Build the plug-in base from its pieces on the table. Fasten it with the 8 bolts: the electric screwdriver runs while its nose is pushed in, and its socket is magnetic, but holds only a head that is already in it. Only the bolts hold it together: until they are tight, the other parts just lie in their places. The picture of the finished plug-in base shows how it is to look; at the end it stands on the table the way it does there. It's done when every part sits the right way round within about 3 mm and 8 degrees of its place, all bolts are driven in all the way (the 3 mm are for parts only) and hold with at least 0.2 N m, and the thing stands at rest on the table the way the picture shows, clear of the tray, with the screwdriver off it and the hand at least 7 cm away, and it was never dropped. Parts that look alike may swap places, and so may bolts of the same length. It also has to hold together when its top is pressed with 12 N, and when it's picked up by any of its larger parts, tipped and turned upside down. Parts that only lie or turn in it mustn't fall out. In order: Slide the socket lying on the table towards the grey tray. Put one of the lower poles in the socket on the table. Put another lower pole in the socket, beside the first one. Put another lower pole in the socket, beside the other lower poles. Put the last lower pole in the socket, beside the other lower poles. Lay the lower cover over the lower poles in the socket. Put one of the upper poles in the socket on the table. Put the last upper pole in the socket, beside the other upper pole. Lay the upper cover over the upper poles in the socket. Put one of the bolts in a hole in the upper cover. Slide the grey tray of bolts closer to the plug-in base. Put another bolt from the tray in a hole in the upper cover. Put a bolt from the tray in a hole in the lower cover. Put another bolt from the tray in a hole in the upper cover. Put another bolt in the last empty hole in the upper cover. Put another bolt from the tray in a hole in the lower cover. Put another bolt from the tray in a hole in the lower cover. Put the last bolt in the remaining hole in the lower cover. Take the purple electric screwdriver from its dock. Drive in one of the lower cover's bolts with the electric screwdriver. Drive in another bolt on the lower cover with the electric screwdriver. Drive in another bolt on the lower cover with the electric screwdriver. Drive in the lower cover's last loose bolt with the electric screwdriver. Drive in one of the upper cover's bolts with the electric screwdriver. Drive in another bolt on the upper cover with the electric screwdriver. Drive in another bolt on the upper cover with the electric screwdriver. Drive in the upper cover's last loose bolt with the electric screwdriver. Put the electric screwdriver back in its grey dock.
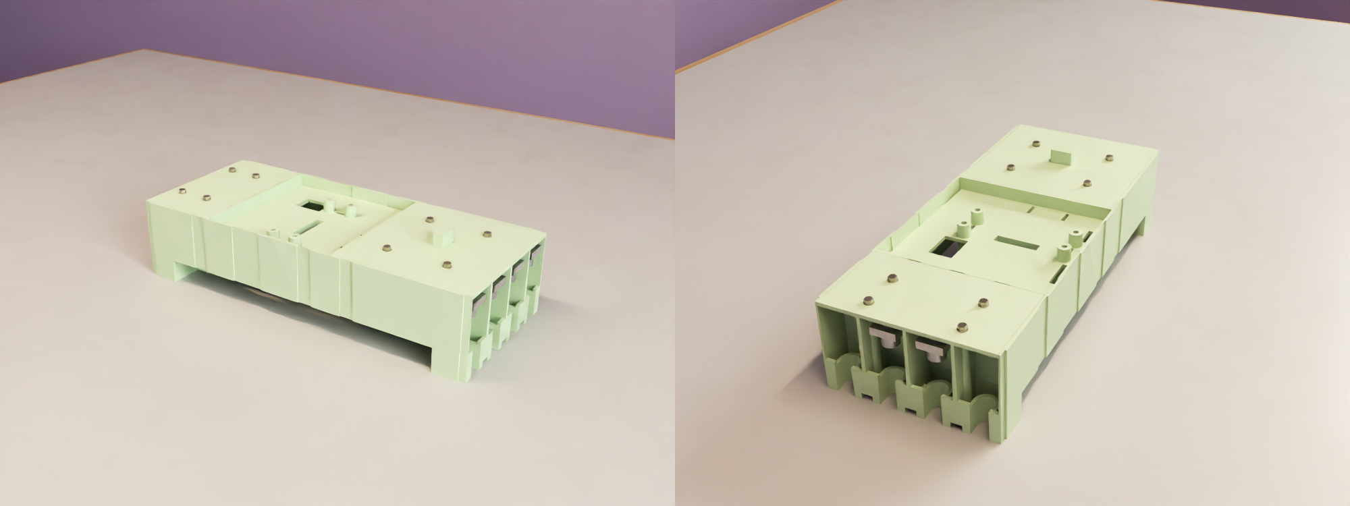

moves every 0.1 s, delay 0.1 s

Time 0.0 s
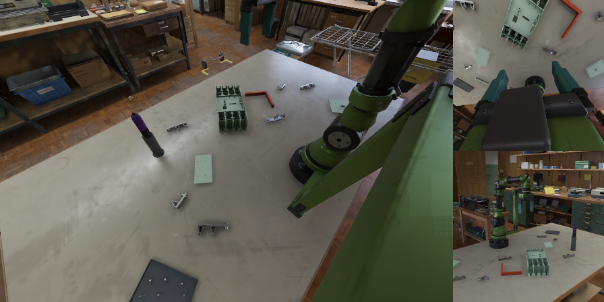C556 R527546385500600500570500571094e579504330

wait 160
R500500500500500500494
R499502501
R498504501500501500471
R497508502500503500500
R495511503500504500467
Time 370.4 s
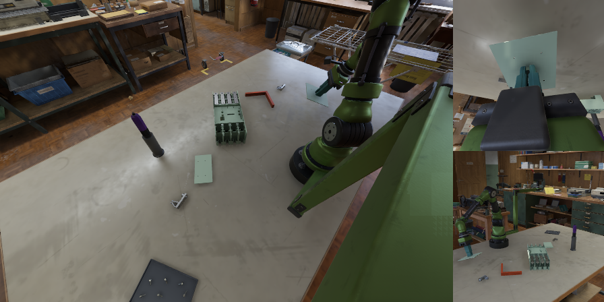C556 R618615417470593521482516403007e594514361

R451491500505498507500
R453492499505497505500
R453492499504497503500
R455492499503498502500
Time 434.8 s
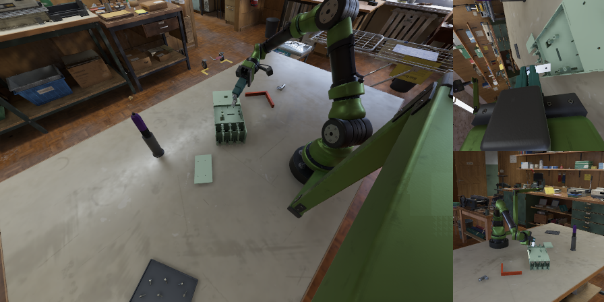C556 R513596385454544423515589542007e577529377

R499501478515493495500
R500501478516494496500
R500502480516494496500
R500503482515493496500
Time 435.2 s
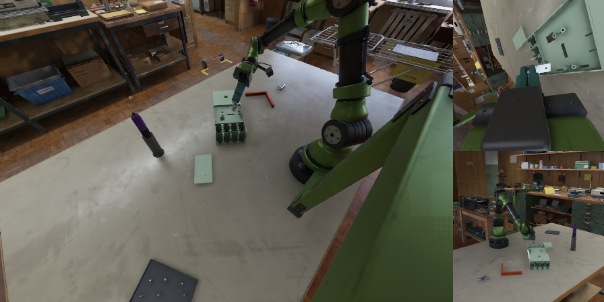C556 R513597375464564432515576563007e574519365

R500503483515493496500
R499503484515494496500
R499504485515494496500
R499504486515494497500
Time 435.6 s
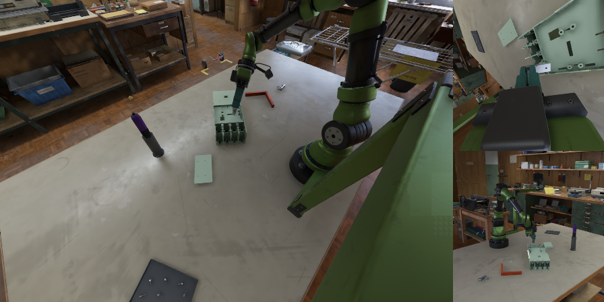C556 R513598368475580446512558580007e573512353

R500504486516493496500
R500505486516493496500
R500505487515493496500
R500505488515493496500
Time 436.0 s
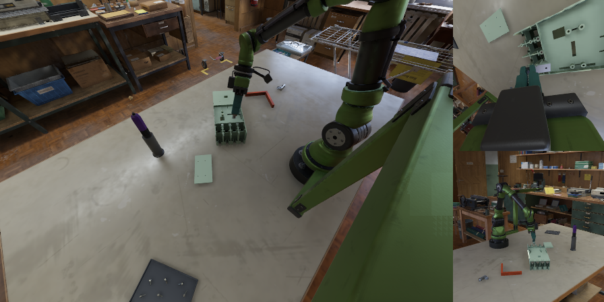C556 R513600362484592464506537593007e574507342

R500504488515494495500
R501504488515494495500
R501505489515493495500
R501505490514493495500
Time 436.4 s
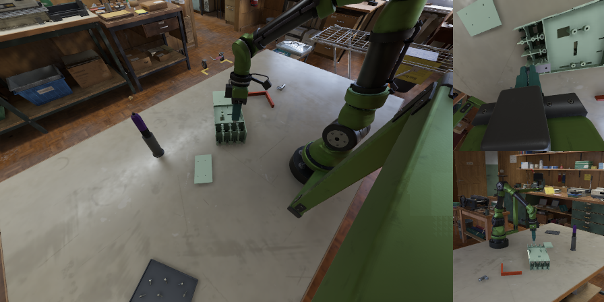C556 R513602356494599486498514599007e575505334

R500508491510495496500
R499511493507496497500
R500512496
R500509498
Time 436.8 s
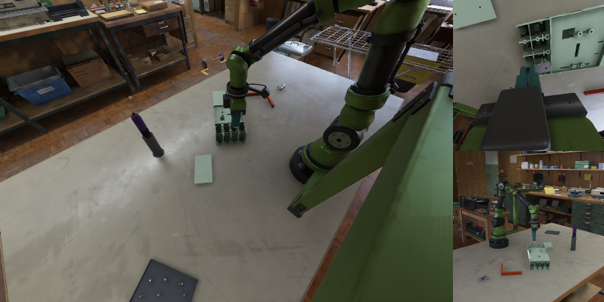C556 R513606353500600499491501600007e574505332

hold
R500501500501500500500
hold
hold
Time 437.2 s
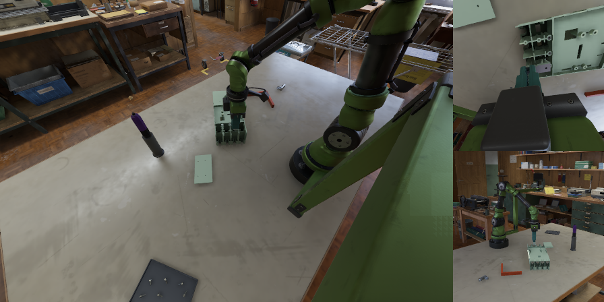C556 R513608353500600500491500600007e573505332

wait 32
R500503500
R500505500500499500500
R501506500
R500506500500499500500
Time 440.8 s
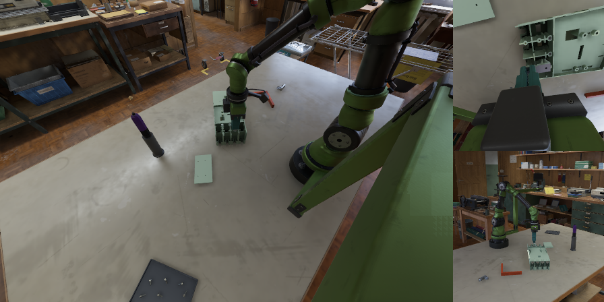C556 R513610353500600500490500600007e572505333

R500506500
R500505500
R500505500
R500506500
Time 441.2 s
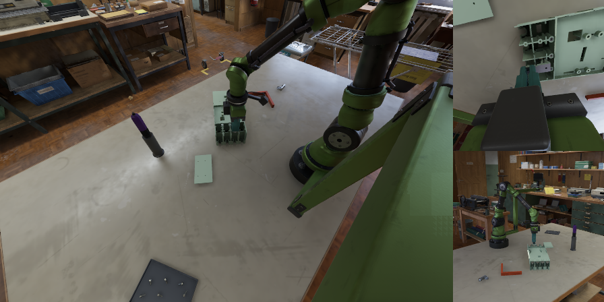C556 R513612353500600500490500599007e571506334

R500506500
R500505500
R500505500
R500504500
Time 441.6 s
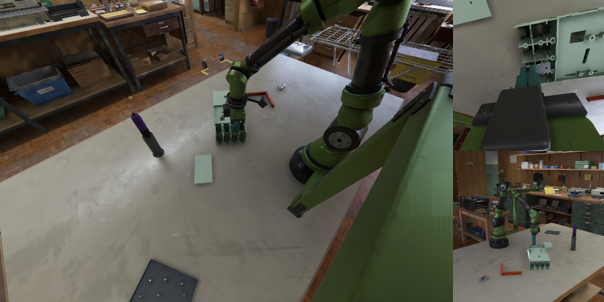C556 R513615353500600500490500599007e569507335

R501503500
R501503500
hold
R501502500500499500500
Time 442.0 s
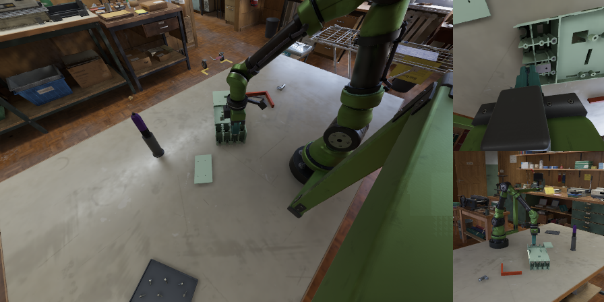C556 R513616353500600500490500599007e569507335

hold
R500501501
hold
R499499501
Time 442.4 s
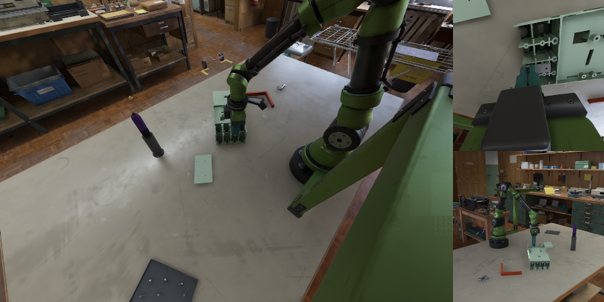C556 R513617352500600500489500599007e569507336

R499499501500501500500
hold
R499500500
R499499500
R500499500
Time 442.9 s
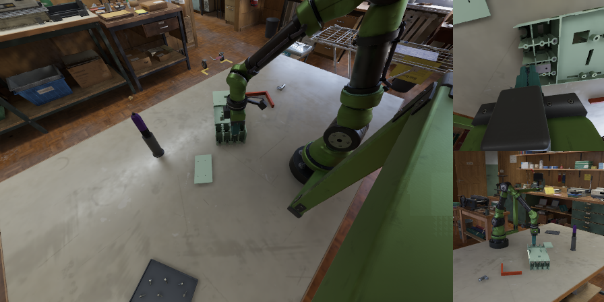C556 R513617352500600500490500599007e568507336

R501499500
R501500501500499500500
hold
R500500501
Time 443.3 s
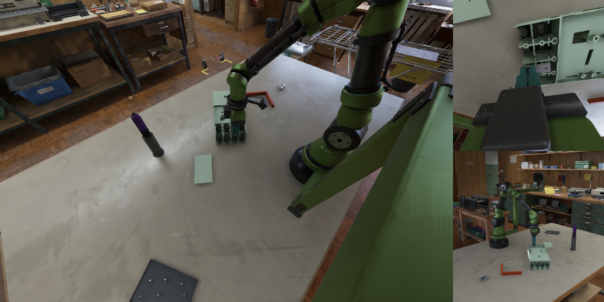C556 R513616353500600499489501599007e569507336

R499500501
hold
R499501501
R500503500
R500504501
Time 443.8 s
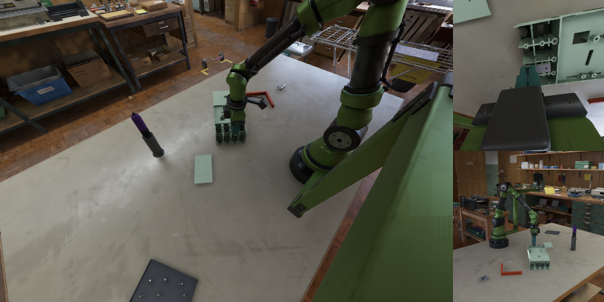C556 R513617353500600499489501599007e568507336

R500504501
R500504501
R500500500
hold
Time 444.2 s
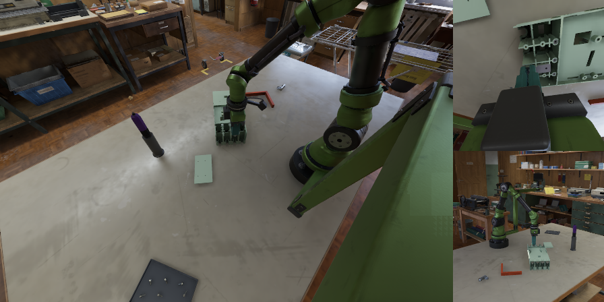C556 R513618353500600500489501599007e568507336

hold
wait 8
R500500501500501500515
R500500501500501500503
hold
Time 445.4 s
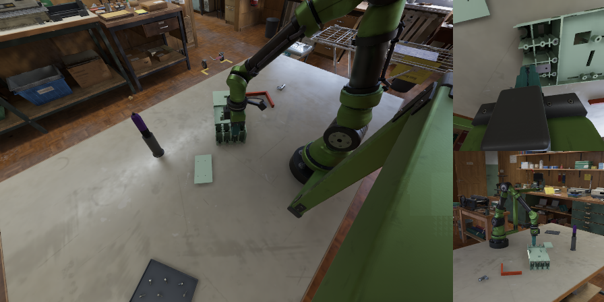C556 R513617352500600500489500599007e568507336

R500498501
R500495500
R500491499
R500487500
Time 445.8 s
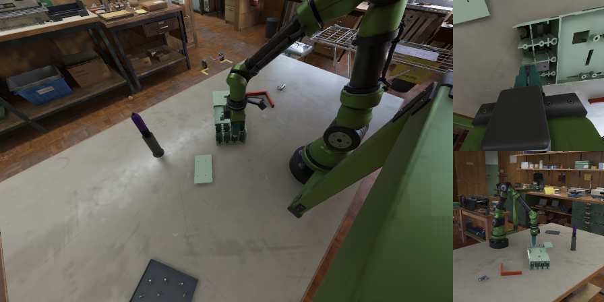C556 R513616353500600500490500599010e568507336

R500485500
R500486500
R499489500
R499493500
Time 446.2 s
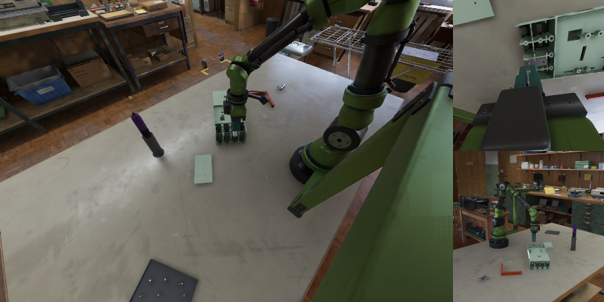C556 R513611353500600500490500599010e572506333

R500497501
hold
hold
hold
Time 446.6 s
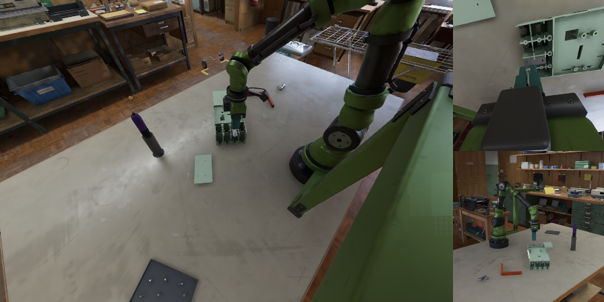C556 R513609353500600500490500599010e572505332

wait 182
R499500501501500500507
R497498507502500501500
R494497516504500502527
R489496529507500504500
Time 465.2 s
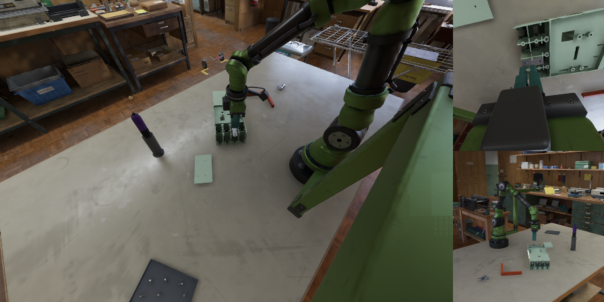C556 R512608355499600502490498599010e572505333

R486495541511500506500
R485494547512501507500
R485493549513500507500
R485493549513500507500
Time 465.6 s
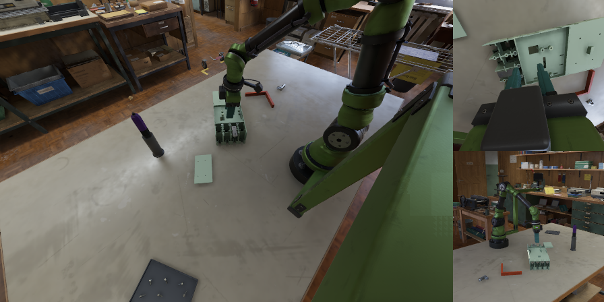C556 R506606373490598517491482598037e571506335

R485493550513500508500
R486493551514499508500
R487493551514498507500
R489493550514498507500
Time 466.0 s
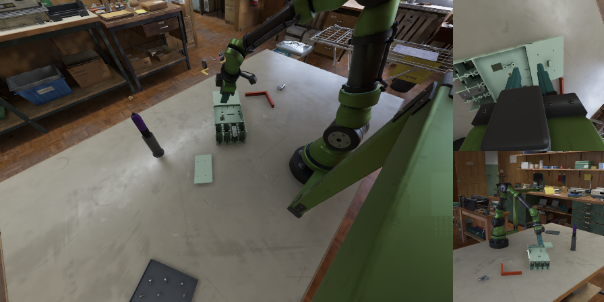C556 R500603395480591536493462592037e568508339

R491493550514498507500
R491494550514497507500
R491494550514497507500
R493493550514496506500
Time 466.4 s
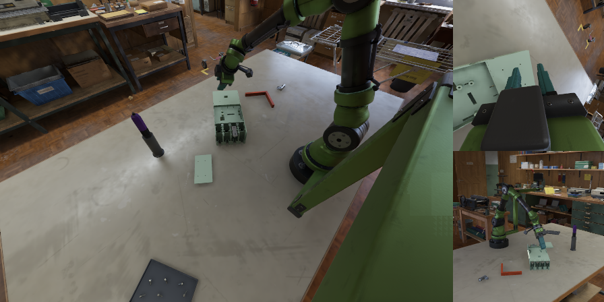C556 R496600417470579553495443582037e564511345

R495493550515494506500
R497494551515493506500
R498495550514492505500
R500494547514490504500
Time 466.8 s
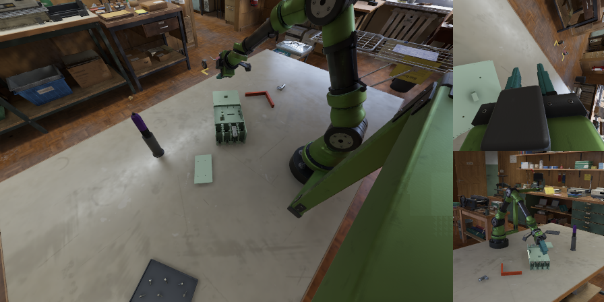C556 R494598439458564565493427568037e556516349

R503493544514489502500
R507494541513487501500
R510497537511486499500
R514499533508486497500
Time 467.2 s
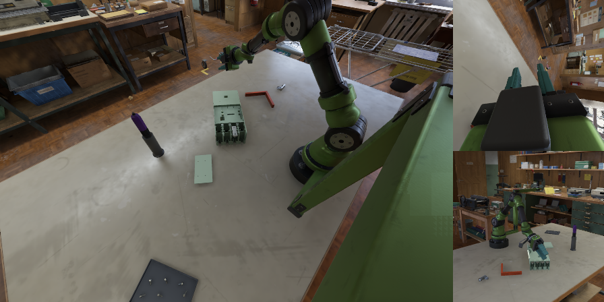C556 R496596458445550567484415551037e548525355

R517502528506486495500
R522504522504486493500
R526505516502486492500
R531505513499487490500
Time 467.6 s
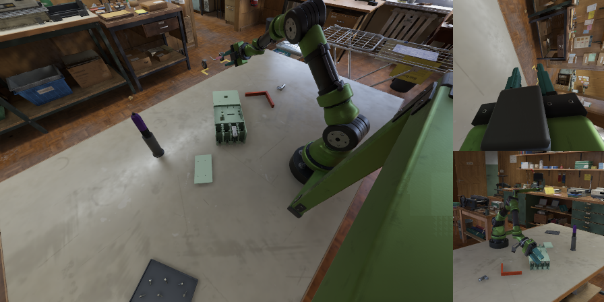C556 R504597469436550558467414539037e553531367

R534506509497489488500
R537507506496490488500
R539509503494491487500
R542509500493492486500
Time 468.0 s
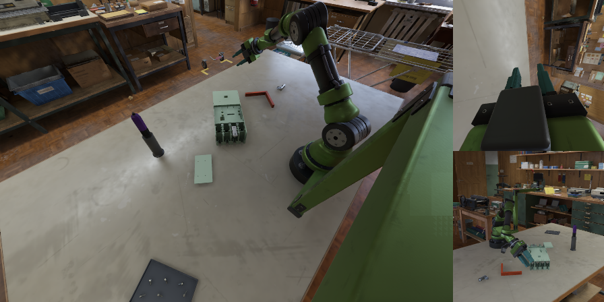C556 R520600472437564544446423535037e559534374

R543508497492493486500
R545508496492495486500
R546509495492496486500
R548509495491496486500
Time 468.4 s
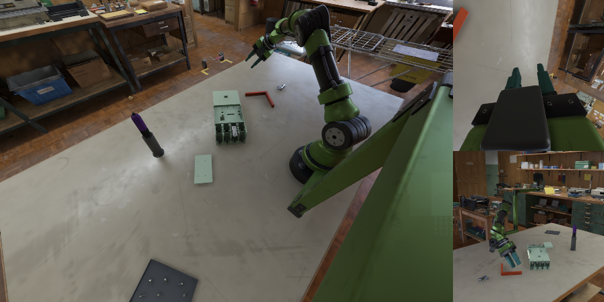C556 R539604471449581530428441537037e564536379

R550508494490497486500
R550507493490498485500
R550507492490499485500
R550508490490500486500
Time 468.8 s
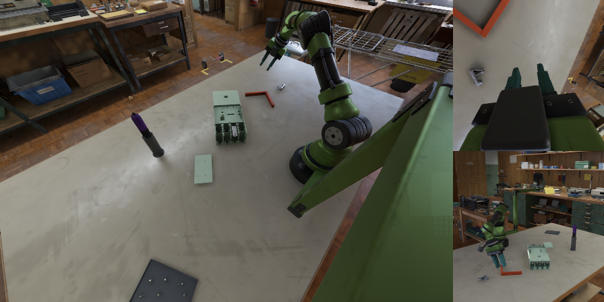C556 R561607468468594515416465541037e569540383

R549509489491500486500
R548511488491500486500
R546513488491501487500
R536516491493501490500
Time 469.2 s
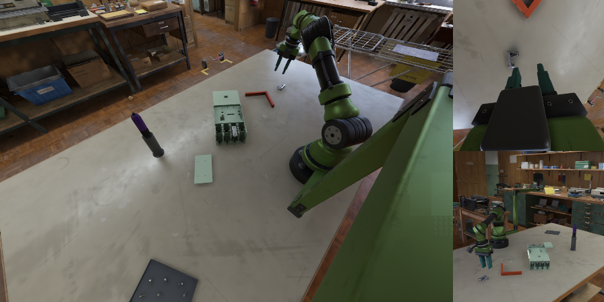C556 R583611463488599501411489545037e573544387

R524519494495501493500
R512517497
R504512499
R500507500500500499500
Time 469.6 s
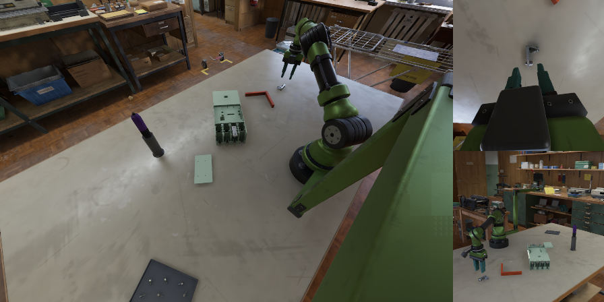C556 R592618461497600495411499546037e575549389

R499502500
hold
hold
hold
hold
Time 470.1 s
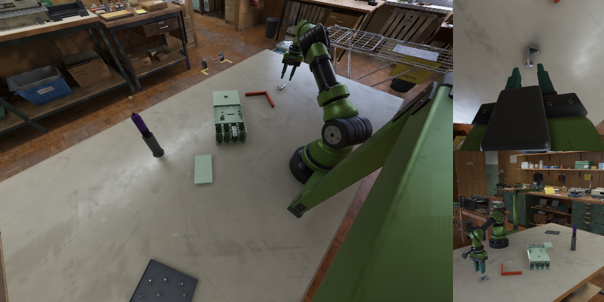C556 R592619461498600495411500546037e574549389

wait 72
R500501500
R500504500500502500500
R500509500500504500500
R501516501500506500500
R501521501500508500500
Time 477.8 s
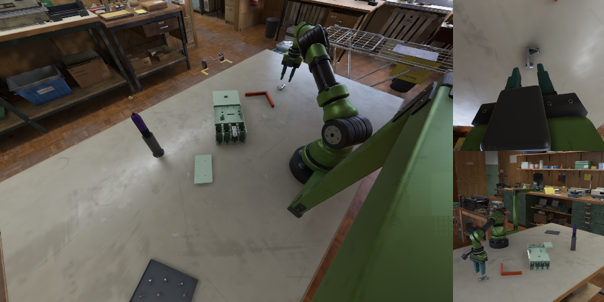C556 R592622461497600495413500550037e574550390

R501522501500507500500
R500520502500505500500
R501516502
R501511502
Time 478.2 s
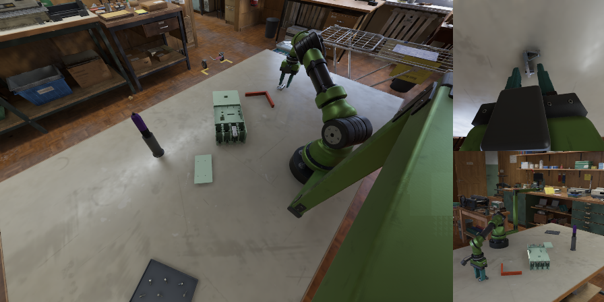C556 R592631462497600495418500557037e573555391

R500507501
hold
R500501500
R500501500500500500464
hold
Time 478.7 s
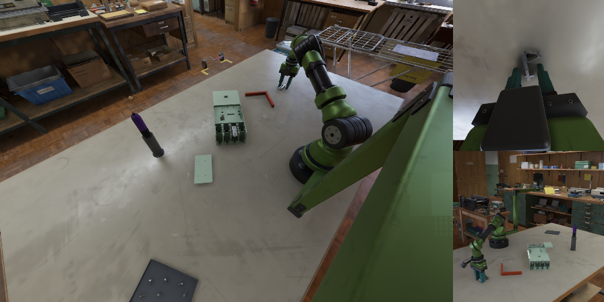C556 R592634462497600495418500557037e574557392

hold
hold
hold
hold
hold
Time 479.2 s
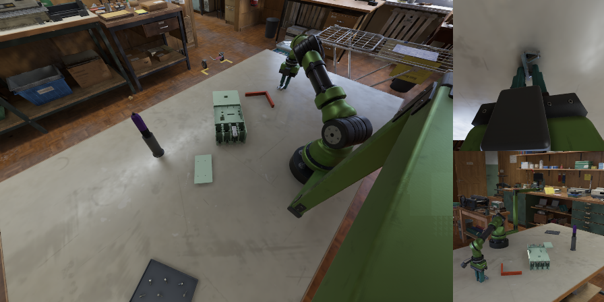C556 R592634462497600495418500557018e574557392

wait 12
R500500500
hold
hold
hold
hold
hold
R500496500
R499491500
R499484500501500501500
R497478498502499501500
